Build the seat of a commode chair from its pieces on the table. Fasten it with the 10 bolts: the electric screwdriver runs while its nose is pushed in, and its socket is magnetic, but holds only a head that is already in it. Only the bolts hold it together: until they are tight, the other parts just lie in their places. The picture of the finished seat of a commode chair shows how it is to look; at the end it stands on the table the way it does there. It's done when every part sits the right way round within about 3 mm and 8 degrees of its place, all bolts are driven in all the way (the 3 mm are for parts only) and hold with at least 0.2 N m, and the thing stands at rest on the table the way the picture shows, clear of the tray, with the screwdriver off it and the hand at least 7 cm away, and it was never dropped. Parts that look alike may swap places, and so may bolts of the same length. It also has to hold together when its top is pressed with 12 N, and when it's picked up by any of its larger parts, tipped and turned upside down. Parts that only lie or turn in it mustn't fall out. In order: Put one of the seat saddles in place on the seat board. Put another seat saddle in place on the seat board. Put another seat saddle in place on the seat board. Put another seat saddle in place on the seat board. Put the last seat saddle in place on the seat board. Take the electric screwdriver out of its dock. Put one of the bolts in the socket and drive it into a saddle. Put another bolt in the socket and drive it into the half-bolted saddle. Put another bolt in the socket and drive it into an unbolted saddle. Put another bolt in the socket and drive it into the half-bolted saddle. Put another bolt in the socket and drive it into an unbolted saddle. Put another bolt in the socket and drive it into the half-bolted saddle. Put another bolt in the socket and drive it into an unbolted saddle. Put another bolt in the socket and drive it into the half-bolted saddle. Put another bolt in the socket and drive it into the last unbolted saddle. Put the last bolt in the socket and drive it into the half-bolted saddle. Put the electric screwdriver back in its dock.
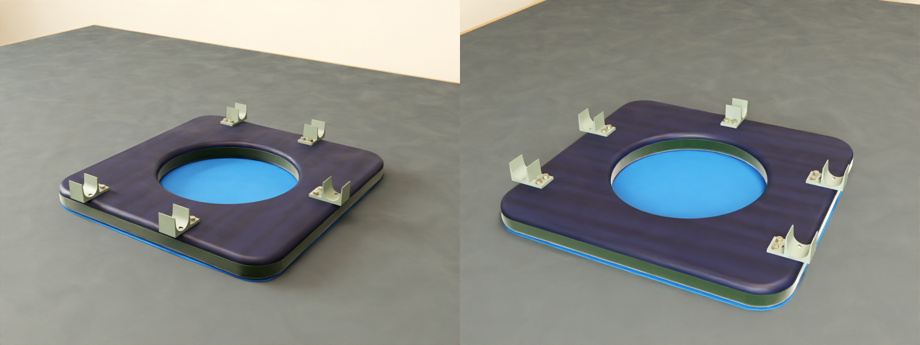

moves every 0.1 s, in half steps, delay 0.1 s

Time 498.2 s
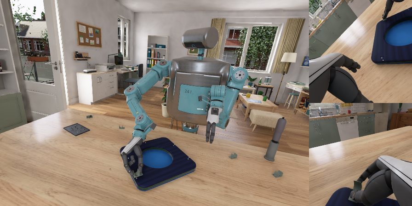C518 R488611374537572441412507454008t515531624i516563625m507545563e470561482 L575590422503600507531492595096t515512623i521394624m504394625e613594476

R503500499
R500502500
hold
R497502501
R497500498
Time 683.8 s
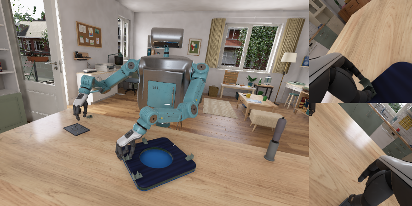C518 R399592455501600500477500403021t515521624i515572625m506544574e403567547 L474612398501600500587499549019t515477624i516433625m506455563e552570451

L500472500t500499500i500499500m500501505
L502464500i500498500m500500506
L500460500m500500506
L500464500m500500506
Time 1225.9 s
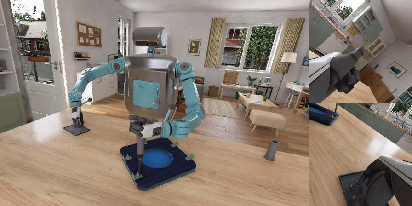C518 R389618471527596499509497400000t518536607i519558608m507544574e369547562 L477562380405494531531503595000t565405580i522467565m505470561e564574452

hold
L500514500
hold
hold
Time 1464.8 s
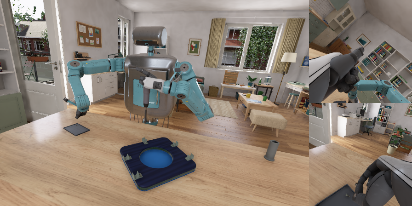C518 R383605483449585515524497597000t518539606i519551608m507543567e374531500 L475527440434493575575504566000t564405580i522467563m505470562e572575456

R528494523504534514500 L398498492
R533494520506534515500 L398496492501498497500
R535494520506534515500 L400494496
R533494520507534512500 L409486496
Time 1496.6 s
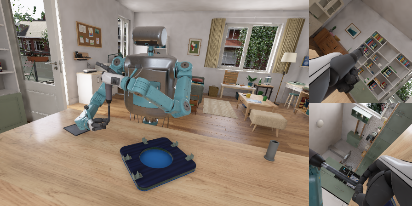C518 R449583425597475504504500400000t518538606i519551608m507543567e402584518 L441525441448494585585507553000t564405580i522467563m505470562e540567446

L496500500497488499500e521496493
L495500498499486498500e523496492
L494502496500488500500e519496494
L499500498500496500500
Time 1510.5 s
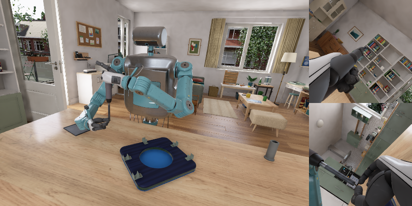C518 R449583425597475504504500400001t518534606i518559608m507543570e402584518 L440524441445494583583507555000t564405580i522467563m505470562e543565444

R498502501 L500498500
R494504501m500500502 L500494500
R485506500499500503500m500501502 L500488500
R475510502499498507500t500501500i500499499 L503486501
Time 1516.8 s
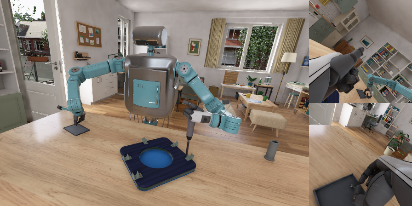C518 R379618482475597505509497600000t518535607i519558608m507543574e371541511 L536556418434492574574505567000t564404580i522467563m505470562e596569469

L501504497
L501504497
L501504497
L502504499
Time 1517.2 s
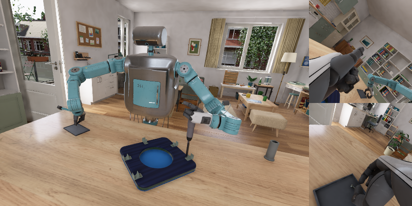C518 R379618482475597505509497600000t518535607i519558608m507543574e371541511 L536557418434492574574504567000t564404580i522467563m505470562e596569468

L500504500
L498504501
L498504501
L500504500
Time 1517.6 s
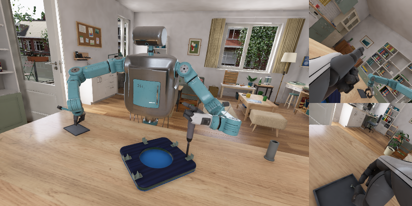C518 R379618482475597505509497600000t518535607i519558608m507543574e371541511 L536558418434492574574505567000t564404580i522467563m505470562e596570468

L500504500
L500504500
hold
L500498500
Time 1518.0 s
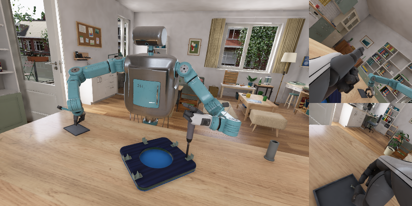C518 R379618482475597505509497600000t518535607i519558608m507543574e371541511 L536559418434493574574505567000t565404580i522467563m505470562e595570468

hold
hold
hold
hold
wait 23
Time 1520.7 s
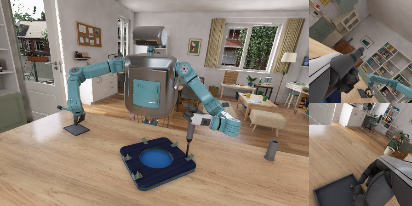C518 R379618482475597505509497600000t518535607i519558608m507543574e371541511 L536559418434492574574505567000t565404580i522467563m505470562e596570468

hold
L500504500
L500512500
L498518501
L498516501
L500510500
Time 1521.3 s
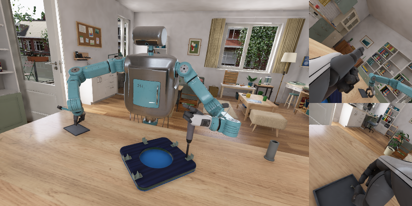C518 R379618482475597505509497600000t518535607i519558608m507543574e371541511 L536560418434494574574505567000t565404580i522467563m505470562e595570468

hold
L500510500
L500510500
hold
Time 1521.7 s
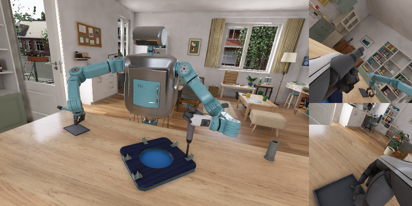C518 R379618482475597505509497600000t518535607i519558608m507543574e371541511 L536560418433494574574505567000t565404580i522467563m505470562e595570468

hold
L500510500
hold
L500510500
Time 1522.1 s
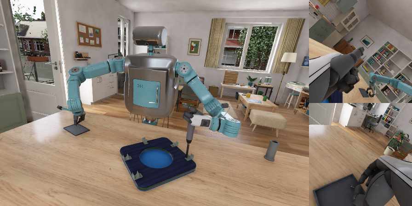C518 R379618482475597505509497600000t518535607i519558608m507543574e371541511 L536560418433494574574505567000t565404580i522467563m505470562e595570468

hold
hold
L500512500
hold
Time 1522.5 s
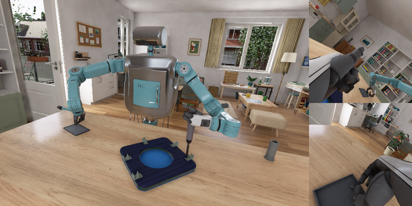C518 R379618482475597505509497600000t518535607i519558608m507543574e371541511 L536561418433495574574506567000t565404580i522467563m505470562e595570468

L500510500
hold
hold
L499510498
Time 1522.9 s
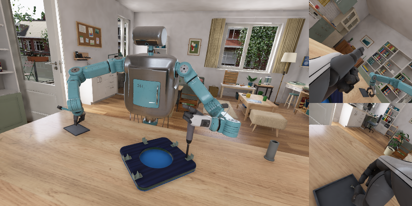C518 R379618482475597505509497600000t518535607i519558608m507543574e371541511 L536561418433495574574505567000t565404580i522467563m505470562e595570468

hold
L500510500
hold
L502512499
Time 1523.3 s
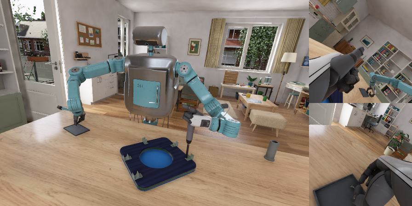C518 R379618482475597505509497600000t518535607i519558608m507543574e371541511 L536561418433494574574505567000t565404580i522467563m505470562e595570468

hold
L500510500
hold
L500510500
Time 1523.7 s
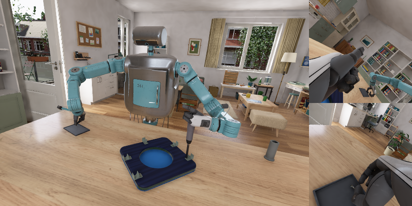C518 R379618482475597505509497600000t518535607i519558608m507543574e371541511 L536561418433495574574505567000t565404580i522467563m505470562e595570468

hold
L500512500
hold
hold
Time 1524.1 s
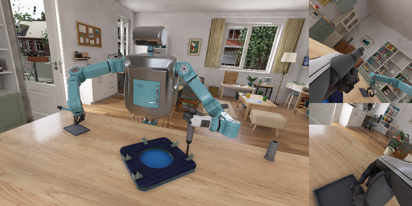C518 R379618482475597505509497600000t518535607i519558608m507543574e371541511 L536561418433495574574506567000t565404580i522466564m505469563e595570468

hold
hold
hold
hold
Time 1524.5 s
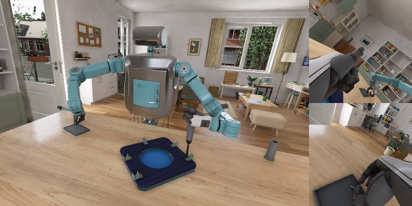C518 R379618482475597505509497600000t518535607i519558608m507543574e371541511 L536561418433495574574506567000t565404580i522467564m505469563e595570468

hold
Le434550503
hold
hold
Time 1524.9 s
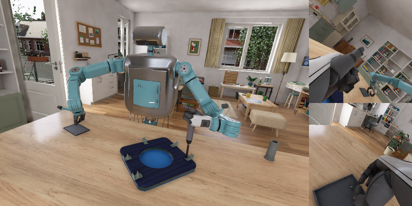C518 R379618482475597505509497600000t518535607i519558608m507543574e371541511 L536561418433495574574506567000t565404580i522467564m505470563e587576468

hold
hold
hold
hold
hold
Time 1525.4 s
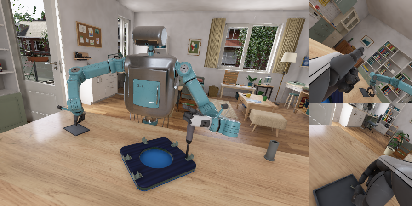C518 R379618482475597505509497600000t518535607i519558608m507543574e371541511 L536561418433495574574506567000t565404580i522467563m505470563e587576468

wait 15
R500502500
R497506499 L502506499
R496512500 L502500499
R494518501 L499492498
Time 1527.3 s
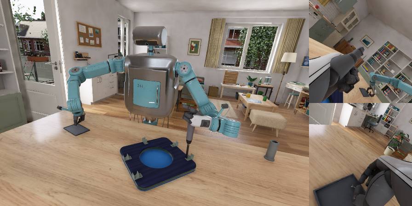C518 R378620482475597505509497600000t518535607i519558608m507543574e371541511 L537561418434495575574505567000t565404580i522467563m505469563e587576468

R494518501501502502500 L499482498
R496516500 L500468500
R498512501 L501458502
R498508501 L501466502
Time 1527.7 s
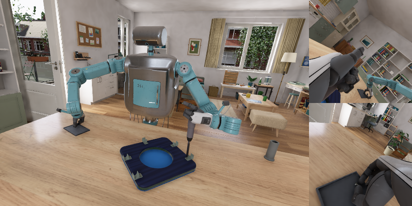C518 R377623482474596506510497599000t518535607i519558608m507543574e372543510 L536555418434493574574505567000t565404580i522467563m505470562e588575468

R500506500 L500478500
L500488500
hold
hold
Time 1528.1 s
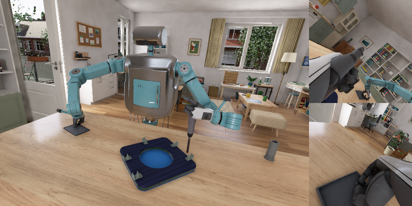C518 R377623482474596506510497599000t518535607i519558608m507543574e372543510 L537552418434492574574505567000t565404580i522467563m505470562e588575468

Ri499501500
hold
hold
L500500500
Ri499501501
hold
hold
Rt499500500i499501502
hold
hold
hold
Rt501500500
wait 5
R500504500
Rt500504500i501496501
Ri501495500
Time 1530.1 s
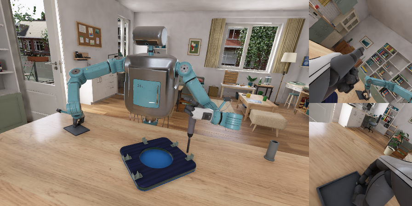C518 R377623482474596506510497599000t518536606i518558608m507543574e372543510 L537552418434492574574505567000t565404580i522467563m505470562e588575468

Ri501495500
R500502500t500503500i500496499
Rt500503500
Rt500499500i500499500
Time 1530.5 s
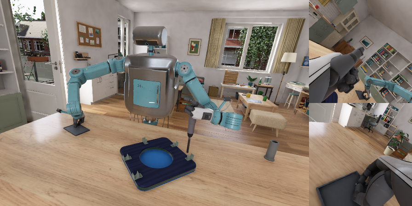C518 R377623482474596506510497599000t518540607i519553608m507543574e372543510 L537552418434492574574505567000t565404580i522467563m505470562e588575468

Rt500501498i501497498m500501499
Rt500503497i501496497m500500497
Rm500500497
R500500500i500496498m500500497
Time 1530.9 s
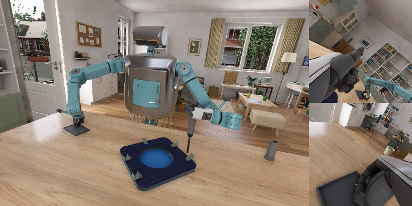C518 R377623482474596506510497599000t518540606i519553608m507543571e372543510 L537552418434492574574505567000t565404580i522467563m505470562e588575468

Rm500500497
Rm500500497
R500500500m500500497
Rm500500497
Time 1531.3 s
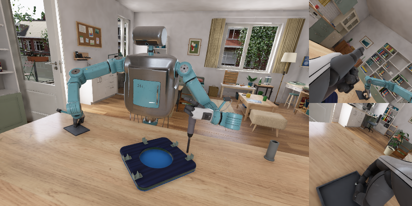C518 R377623482474596506510497599000t518539606i519552608m507543568e372543510 L537552418434492574574505567000t565404580i522467563m505470562e588575468

Rm500500497
Rm500501498
R500500500
Rm500501499
R500498500
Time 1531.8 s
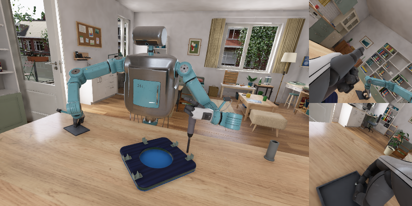C518 R377623482474596506510497599000t518539606i519552608m507545564e372543510 L537552418434492574574505567000t565404580i522467563m505470562e588575468

R500494500t500503499
R500490500i500497499m500500501
R500484500
R500480500m500499502
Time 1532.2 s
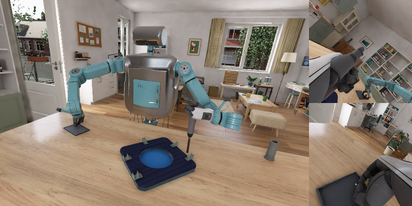C518 R377620482474596506510497599000t518539606i519552608m507545565e371542511 L537552418434492574574505567000t565404580i522467563m505470562e588575468

R500482500
R500486500
R500492500m500500501
hold
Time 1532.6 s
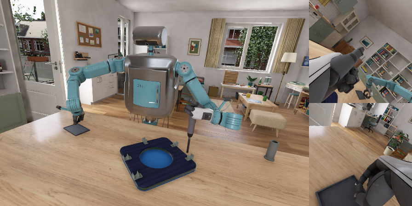C518 R377618482474596506510497599000t518539606i519552608m507544566e370541511 L537552418434492574574505567000t565404580i522467563m505470562e588575468

Rt500502499
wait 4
Rm500500501
hold
hold
hold
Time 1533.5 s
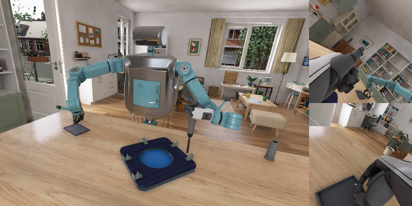C518 R378618482474596506510497599000t518539607i519552608m507544567e370541511 L537552418434492574574505567000t565404580i522467563m505470562e588575468

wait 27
R500498500 L498496501
R500488500 L496486500
R501478502 L494470501
R504466505501504502500 L490450502
R507460506502508504500e492474501 L485432505
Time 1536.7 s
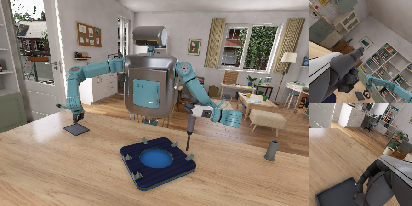C518 R378612483473596506512497599000t518539607i519552608m507544567e369539512 L535544418434492574574504567000t565404580i522467563m505470562e589574466

R510464509501516508500e493470494 L478420505
R514474511503522512500e499474492 L470418507
R518486516504528514500e502484490 L453432512
R521492517505532515500 L436452517
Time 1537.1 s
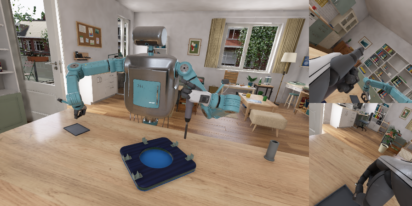C518 R381607485468594512526497596000t518539607i519552608m507544567e369534511 L528530419434493575574505567000t565404580i522467563m505470562e588570462

R521496517505534517500 L417476519
R521496517507534516500 L406488519
R521496519509534516500 L400498522
R523494518508534514500 L400502522500498500500
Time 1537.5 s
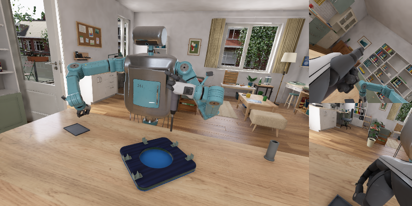C518 R385606489461588525549497587000t518539607i519552608m507544567e369535510 L509527424434493575575505566000t565404580i522467563m505470562e581573460

R524494516508534514500i501497498 L400502522
R528494514511534515500 L400500522
R533494512513534514500 L400498522
R537492510512534512500e504502489 L400498520
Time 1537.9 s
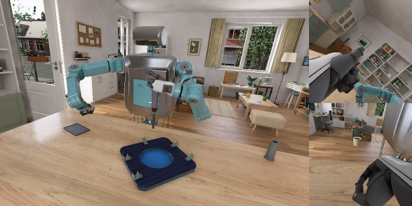C518 R392604493460580544572498570000t518539606i519552608m507544567e370537509 L486527429434492575575504567000t565404580i522467563m505470562e571576458

R539492509513534510500t501502499 L397498519500498500500
R541490508513534510500 L397500519
R543490509515534509500 L397500519
R545492509515532509500 L398498521
